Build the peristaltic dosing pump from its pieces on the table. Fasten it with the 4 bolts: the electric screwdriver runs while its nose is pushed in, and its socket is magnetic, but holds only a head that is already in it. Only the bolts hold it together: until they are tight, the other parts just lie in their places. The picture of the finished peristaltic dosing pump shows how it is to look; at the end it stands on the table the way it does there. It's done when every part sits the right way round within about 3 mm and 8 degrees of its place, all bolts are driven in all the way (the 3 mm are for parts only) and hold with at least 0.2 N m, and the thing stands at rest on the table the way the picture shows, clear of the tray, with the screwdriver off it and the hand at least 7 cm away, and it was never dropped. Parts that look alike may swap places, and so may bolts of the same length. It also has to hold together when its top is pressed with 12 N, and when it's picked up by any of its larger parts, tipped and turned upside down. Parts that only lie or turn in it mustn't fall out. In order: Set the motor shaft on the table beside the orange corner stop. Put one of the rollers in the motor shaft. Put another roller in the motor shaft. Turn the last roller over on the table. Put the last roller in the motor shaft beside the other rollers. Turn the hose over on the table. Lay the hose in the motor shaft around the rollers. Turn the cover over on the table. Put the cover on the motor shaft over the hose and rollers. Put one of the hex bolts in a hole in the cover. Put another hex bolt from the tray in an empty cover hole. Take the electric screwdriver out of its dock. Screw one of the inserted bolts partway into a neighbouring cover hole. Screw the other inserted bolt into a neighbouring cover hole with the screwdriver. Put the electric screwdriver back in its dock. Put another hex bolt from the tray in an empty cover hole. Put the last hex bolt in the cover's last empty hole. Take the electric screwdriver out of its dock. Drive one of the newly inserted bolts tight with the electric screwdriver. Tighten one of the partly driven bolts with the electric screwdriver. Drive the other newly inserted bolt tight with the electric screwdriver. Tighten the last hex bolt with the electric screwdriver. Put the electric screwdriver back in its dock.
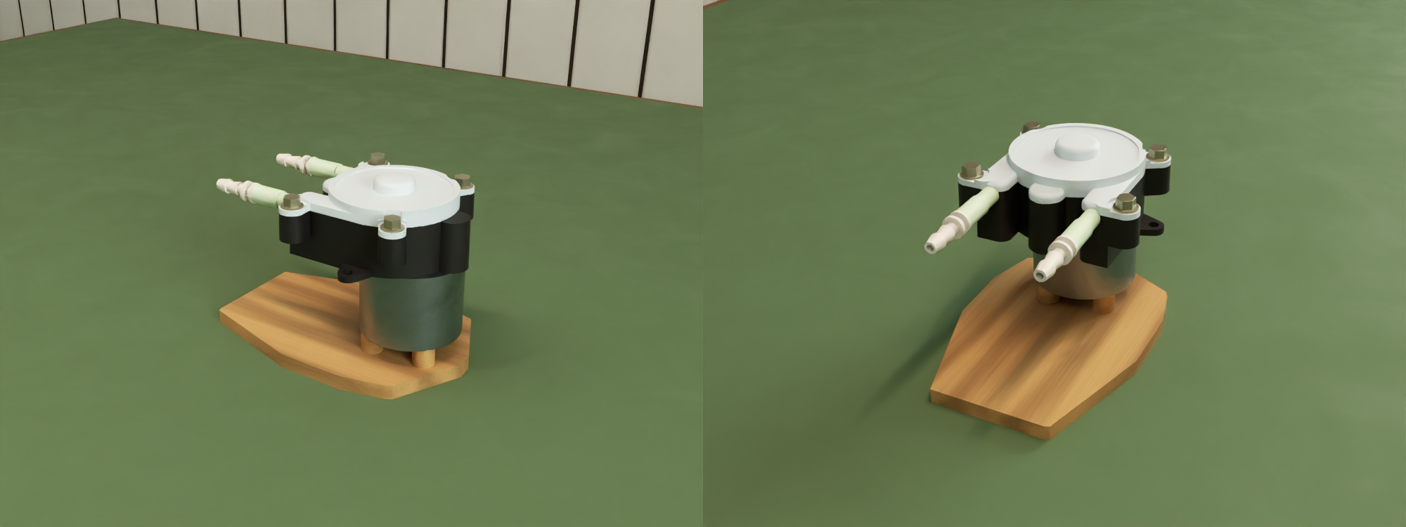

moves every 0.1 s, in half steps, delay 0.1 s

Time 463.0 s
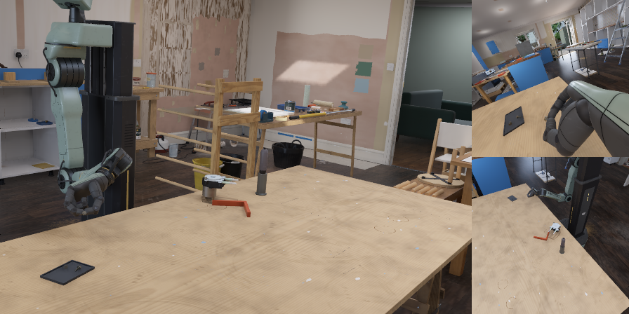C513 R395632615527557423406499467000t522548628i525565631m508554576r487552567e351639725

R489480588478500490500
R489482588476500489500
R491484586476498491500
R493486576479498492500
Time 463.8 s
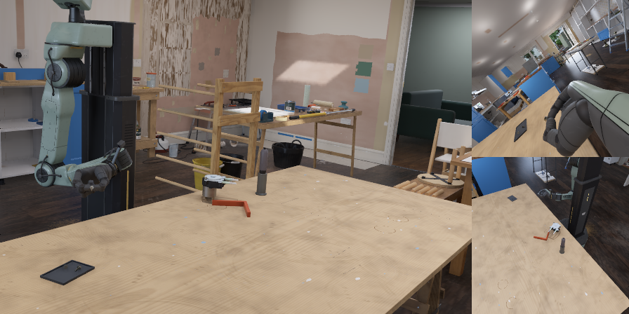C513 R392624648534528410406500465000t522548628i525565631m508554576r487552567e324638741

hold
hold
B498500500
B494500500
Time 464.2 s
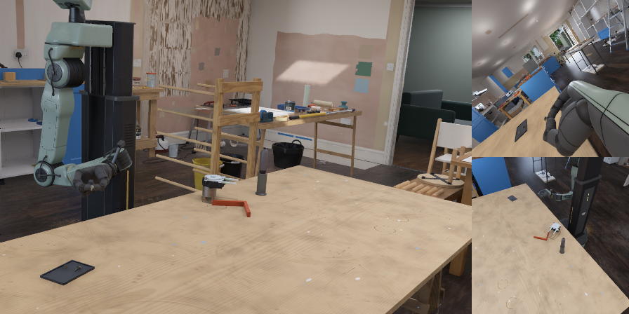C513 R392624648534528410406500465000t522548628i525565631m508554576r487552567e324638741

B487500500
B480500500
B474500500
B468500501
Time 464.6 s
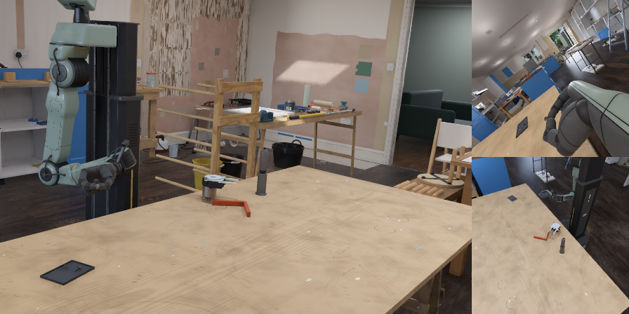C513 R396624653534528410406500465000t522548628i525565631m508554576r487552567e327638745

R502500501t501506497 B462500501
B456500501
R501498503 B451500500
B447500500
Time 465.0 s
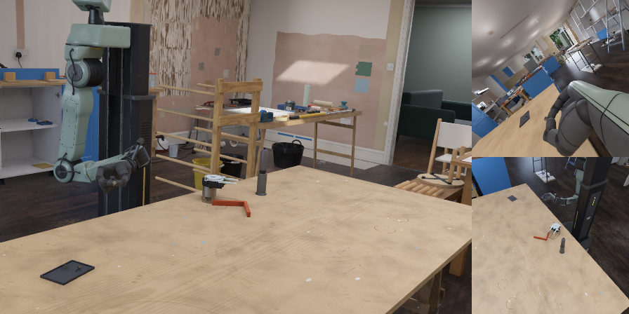C513 R407624667534528410406500465000t522548628i525565631m508554576r487552567e338638758

B444500501
B441500501
R502500501 B439500501
B437500501
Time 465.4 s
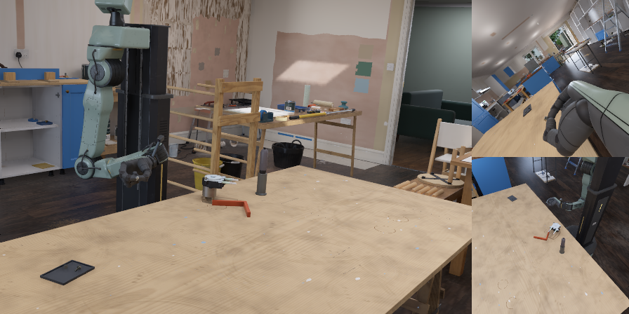C513 R423624687534528410407500465000t522548628i525565631m508554576r487552567e353638777

B437500501
B437500501
B437500501
B438500501
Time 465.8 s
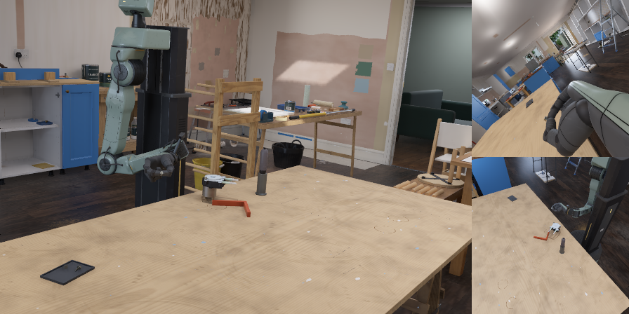C513 R441624709534528410407500464000t522548628i525565631m508554576r487552567e371638798

B441500500
R498500499 B444500500
B448500501
R500500500 B452500501
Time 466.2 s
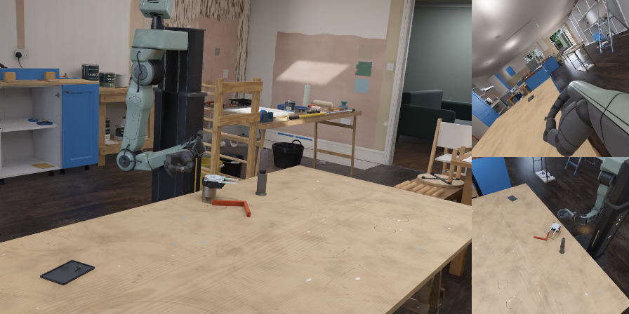C513 R458624729534528410407500464000t522548628i525565631m508554576r487552567e388638819

B457500500
R499500497 B462500500
B467500501
B474500501
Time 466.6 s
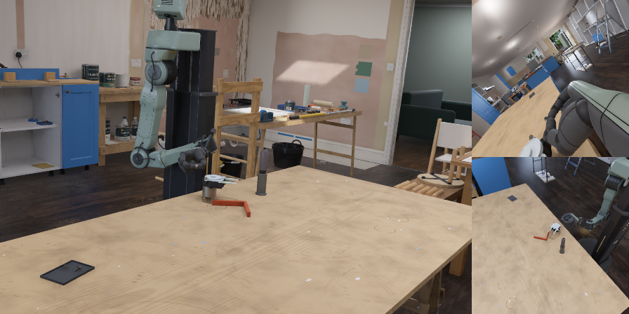C513 R469624743535528410407500464000t522548628i525565631m508554576r487552567e400638834

B480500500
B487500500
B494500500
hold
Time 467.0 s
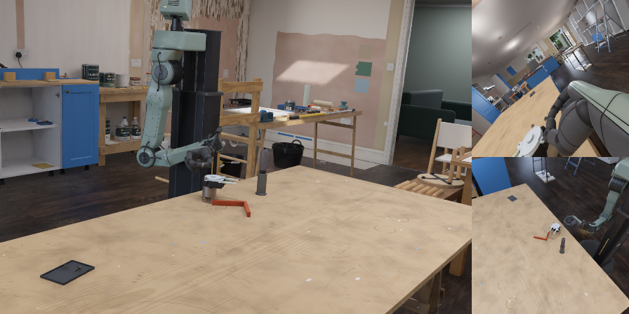C513 R474624750535528410407500464000t522548628i525565631m508554576r487552567e406638841

hold
hold
hold
hold
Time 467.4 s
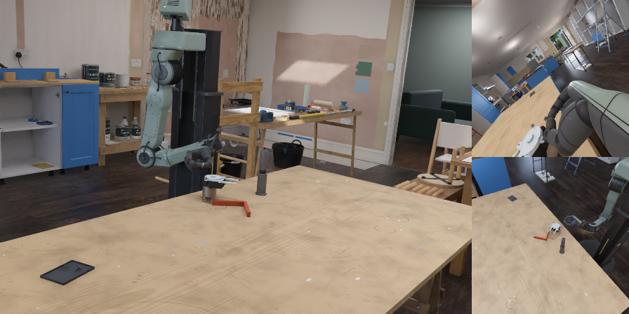C513 R474624749535528411407500464000t522548628i525565631m508554576r487552567e406638841

hold
hold
hold
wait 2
R506500496
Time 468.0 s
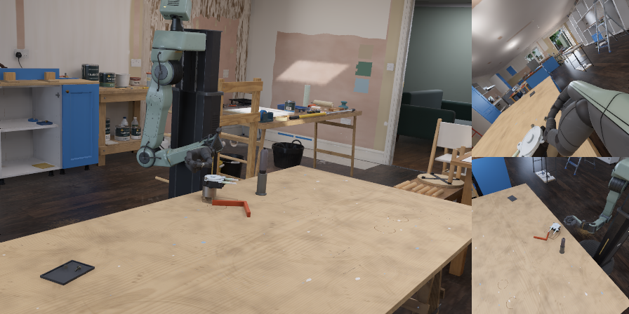C513 R474624749535528411407500464000t522548628i525565631m508554576r487552567e406638841

R520500486
R532502478
R533502474
R525500477
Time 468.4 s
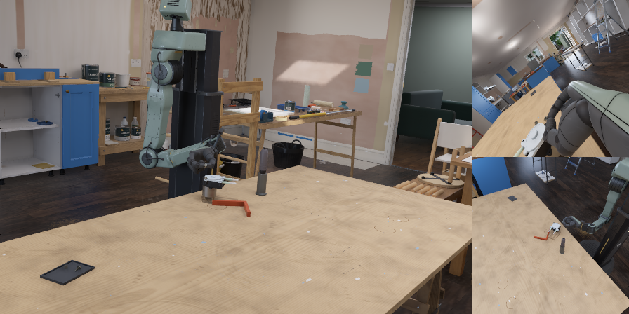C513 R478624747535528410407500464000t522548628i525565631m508554576r487552567e410638840

R512498490
hold
hold
hold
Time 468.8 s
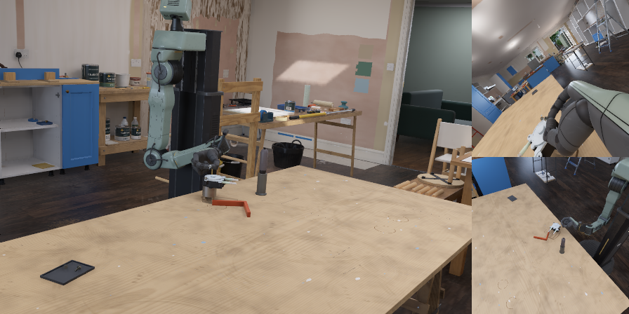C513 R481624744535528410407500464000t522548628i525565631m508554576r487552567e415639838

hold
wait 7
R502506494
R509514488
R509520488
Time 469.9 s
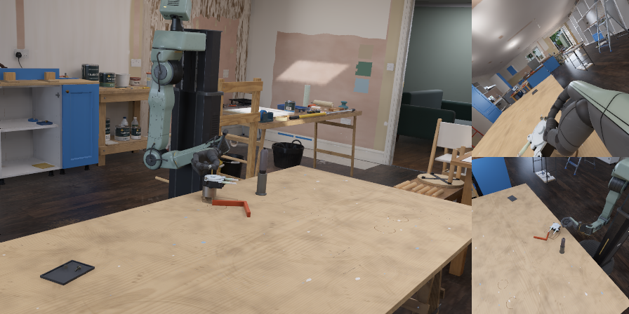C513 R482624743535528411407500464000t522548628i525565631m508554576r487552567e415639838

R505522491
R501518496t502506497
R500508500
hold
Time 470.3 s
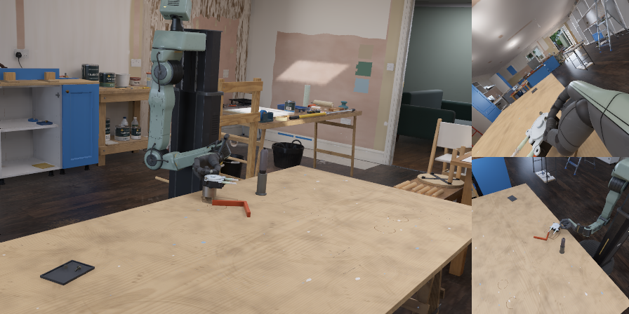C513 R483629741535528410407500464000t522548628i525565631m508554576r487552567e415639838

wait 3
R500500500
hold
R500502500
R500504500
hold
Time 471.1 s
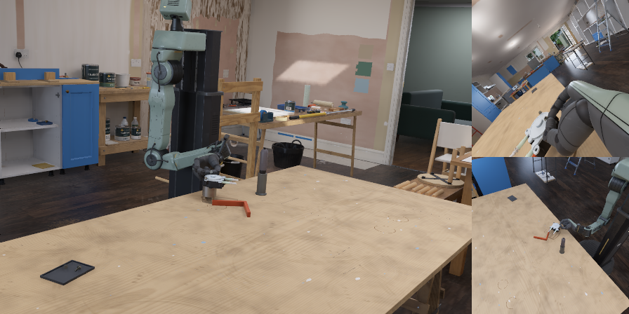C513 R483629741535528411407500464000t522548629i525565631m508554576r487552567e415639838

R500502500
hold
R498502499
hold
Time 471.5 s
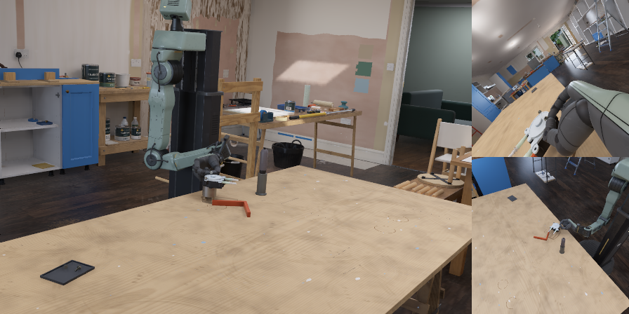C513 R483630741535528411407500464000t522548629i525565631m508554576r487552567e415639838

R499502502
R500504500
hold
R500500500
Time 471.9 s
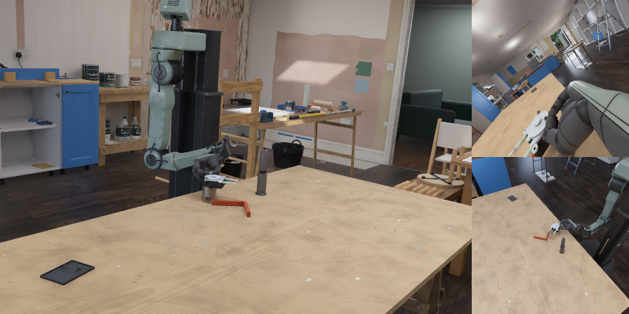C513 R483630741535528411407500464000t523548629i525565631m508554576r487552567e415639838

hold
Rt500506497
hold
hold
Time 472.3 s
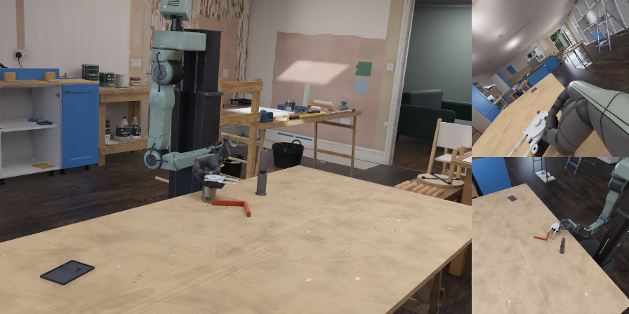C513 R483630741535528411407500464000t523548629i525565631m508554576r487552567e415639838

hold
hold
hold
hold
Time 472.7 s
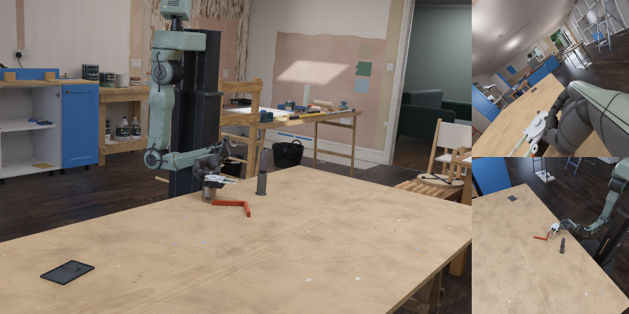C513 R483630741535528411407500464000t523548629i525565631m508554576r487552567e415639838

hold
R500498500
R500496500
R501496498
R501498496
hold
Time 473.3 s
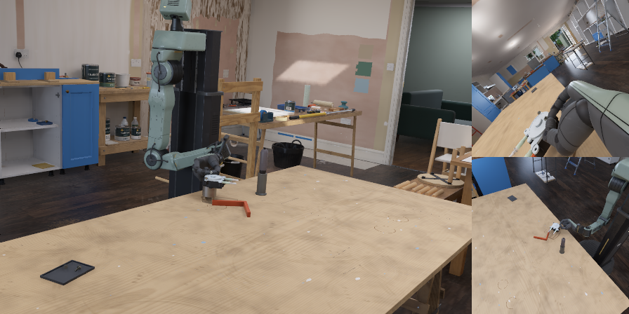C513 R483630741535528411407500464000t523548629i525565631m508554576r487552567e415639838

hold
R500502500
hold
hold
hold
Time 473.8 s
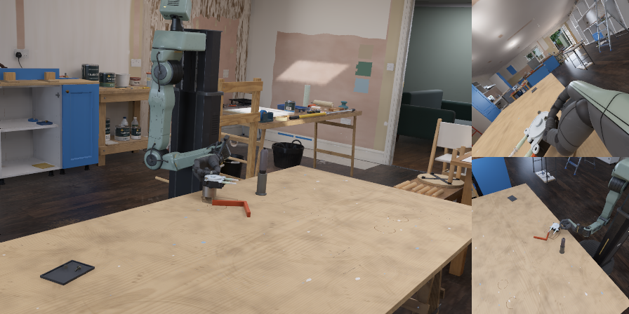C513 R483630741535528411407500464000t523548629i525565631m508554576r487552567e415639838

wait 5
Rt500505497
Rt500502499i500498499
Rt500499500i500501500
hold
Rt500499500i500501500
Rt500498500i500502500
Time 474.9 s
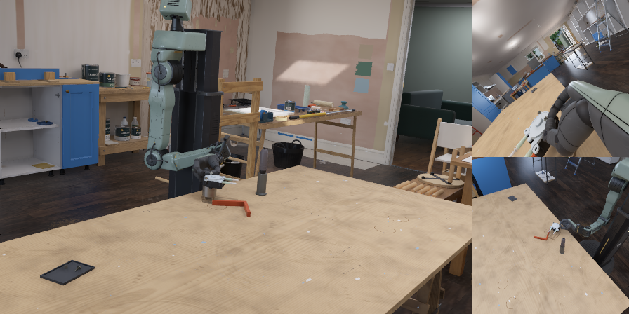C513 R483630741535528411407500464000t523547629i525565631m508554576r487552567e415639838

Rt500496500i500504500m500499504r500498504
Rt500493500i499507500m500498508r500498506
Rt500493500i499507500m500498509r500499508
Rm499499508r500499507
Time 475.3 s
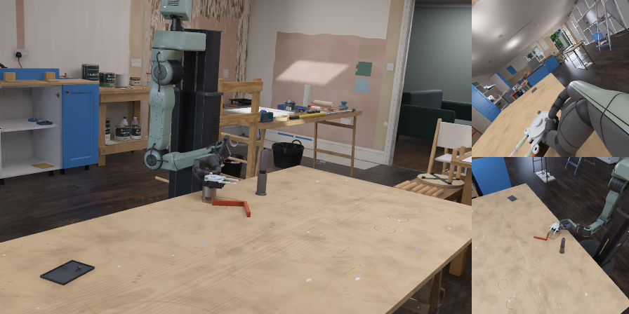C513 R483630741535528411407500464000t523543629i525570631m508553580r487550570e415639838

Rm499500506r500499506
Rr500499504
Rm500501502
hold
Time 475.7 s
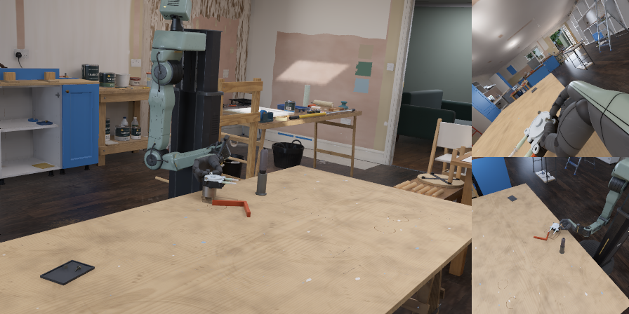C513 R483630741535528411407500464006t523538629i524575631m508552589r487549579e415639838

hold
hold
hold
hold
Rr500500501
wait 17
R500498500503502499500
R501490496513508499500
R505482493523514500500t499501500i500498499
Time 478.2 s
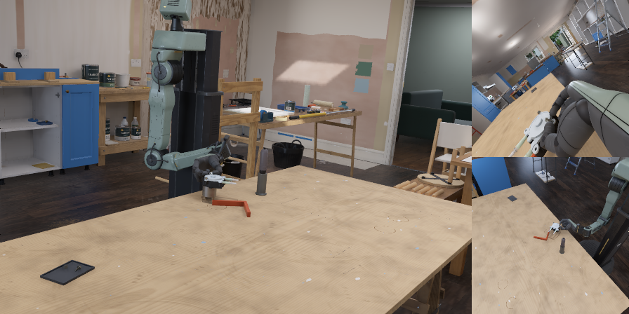C513 R483630741534529411407501464006t523538629i524575631m508552589r487549580e416639838

R505482491528516500500r500500499
R507484488525514501500t500504498i501495498m500500498r500500497
R506490485515508501500t501509496i502491496m500500496r500500496
R505498487506504500500t502511495i502490495
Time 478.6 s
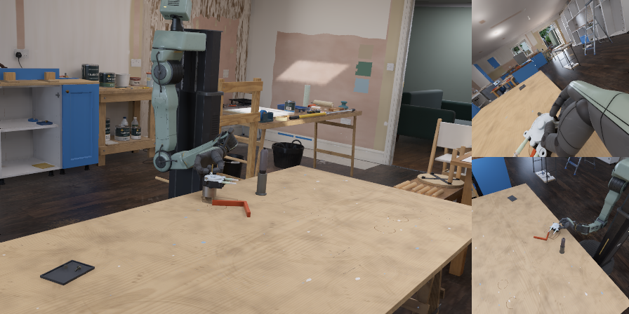C513 R484627739525545414403507475004t522540628i524572630m508553589r487549579e429639832

R503504491t502512495i502489495m500500496r500500497
R503506492t501511496i501491496m500500496r500500497
R501506496i501492497m500500496r500500497
R501502498t501509497i501493498m500500496r500500497
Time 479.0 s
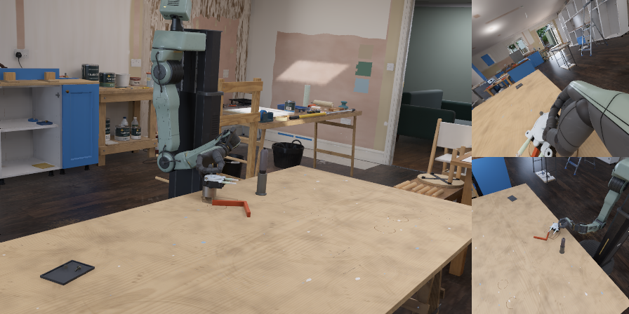C513 R485627737523547415403507477000t523549625i526563626m508553583r487549575e432639830

R500500500t499495503i499505504m500500508r500499506
hold
hold
Rt500498501
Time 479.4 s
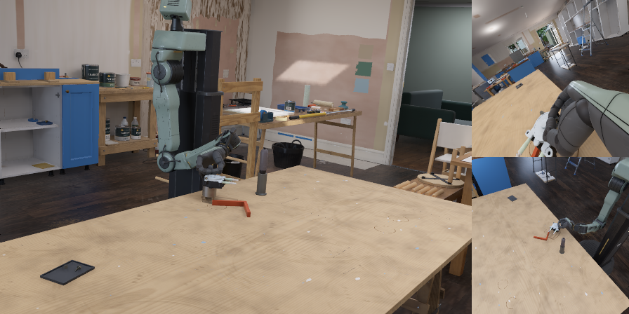C513 R485628737524547415403507477000t523546628i525566630m508552587r487548578e432639830

R500500500
R500502500
hold
R500502500
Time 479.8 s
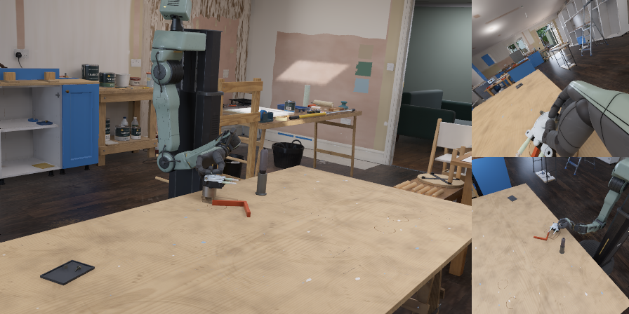C513 R485628737524547415403507477000t522544629i525568631m508552590r487548580e432639830

hold
R500502500
hold
R500502500
R500502500
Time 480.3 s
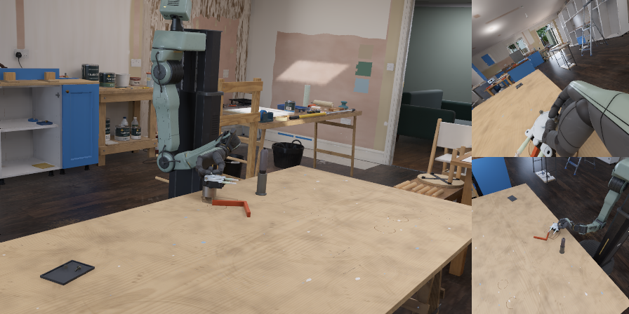C513 R485628737524547415403507477000t522544629i525568631m508552590r487548580e432639830

R500504500
hold
R500500500
hold
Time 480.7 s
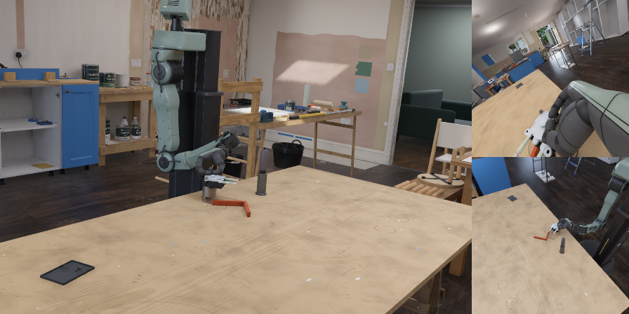C513 R485629737524547415403507477000t523544629i525568631m508552590r487548580e431639830

hold
hold
hold
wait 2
R499500502i499500500
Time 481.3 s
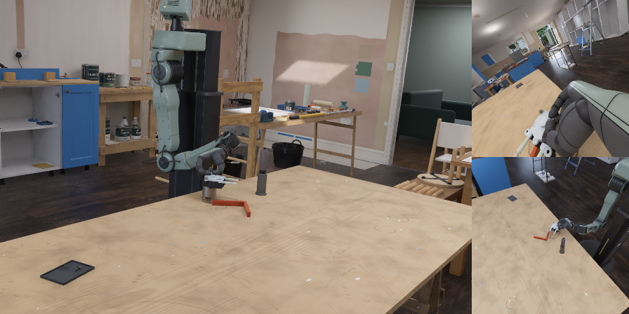C513 R485629737524547415403507477000t523544629i525568631m508552590r487548580e431639830

R499500504
R496500505500498500500
R496498505
R499498504
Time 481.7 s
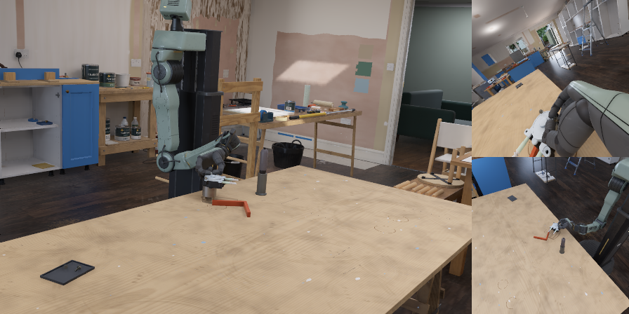C513 R484629737524547415403507476000t523544629i524568631m508552590r487548580e431639831

R499498504
R499500504
R499500504
R499500504
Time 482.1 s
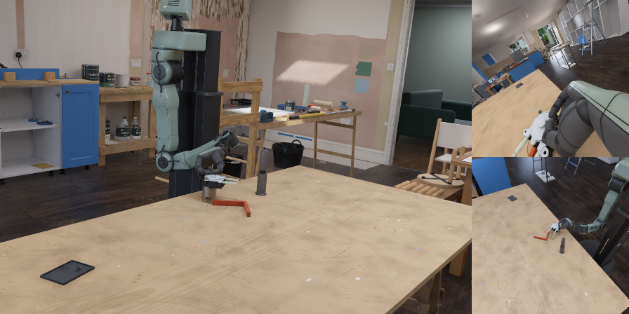C513 R484628738524547415403507476000t523544629i524568631m508552590r487548580e430639831

R499500504
R499500504
R498502506
hold
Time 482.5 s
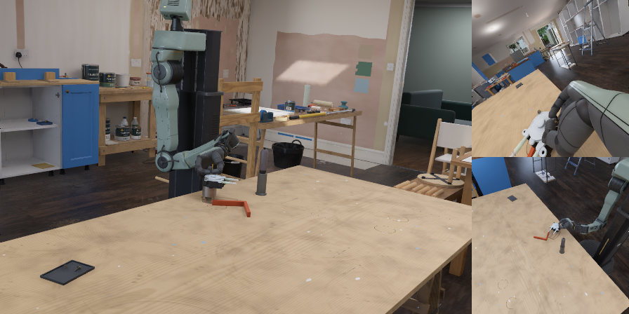C513 R484628739524547415403507476000t523544629i524568631m508552590r487548580e430639831

R499502504
R499502504
R497502503
hold
